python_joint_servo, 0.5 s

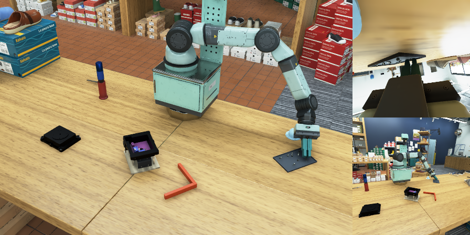R joints -106 81 -13 68 -65 47 -43, 89 599 23, 77 29 -58, -35 94 1, 6. Camera 1320 670 973, -72 -40 -57, -48 88 0
arm.servo_j([-1.843, 1.412, -0.227, 1.181, -1.140, 0.817, -0.745])
arm.gripper.move(0.006)

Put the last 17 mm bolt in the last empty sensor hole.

arm.servo_j([-1.755, 1.236, -0.126, 1.240, -0.981, 0.931, -0.875])
arm.gripper.move(0.000)
